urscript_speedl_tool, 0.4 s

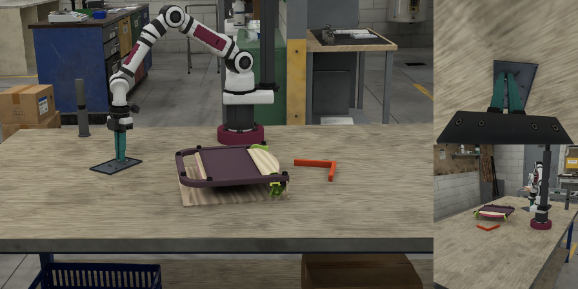R -338 619 1893, -5 100 -7, 81 0 -59, 6. Camera 635, -1 29 96, 100 3 0

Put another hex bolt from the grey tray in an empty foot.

speedl(in_tool([0.000, 0.012, -0.056, -0.03, 0.09, 0.05]), a=5)
rq_move(255)
